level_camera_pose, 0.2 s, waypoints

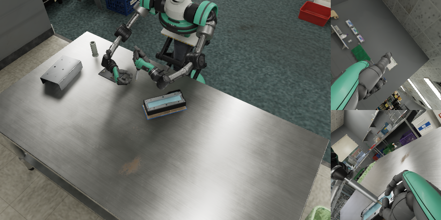R -195 1181 1198, 97 14 -20, -21 5 -98, 0, tips 18 37 106, 19 57 108, 7 45 63, -10 43 56, -22 42 51. L -135 962 1215, -15 -33 93, 91 31 26, 0, tips 66 -95 79, 22 -43 75, 5 -42 74, -11 -39 72, -29 -43 73. Base. Camera 1349, 0 77 63, 100 1 0
R451795549597514480479505402000t500500500i500500500m500500500r500500500l500500500 L466741554485467593591531526000t500500500i500500500m500500500r500500500l500500500 B500500500

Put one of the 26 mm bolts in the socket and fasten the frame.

R450799548591529471470499405006t500495500i499505500m500498507r500498506l500499503 L466740554485467593591532526000t497499500i500500497m500499496r500499496l500500499
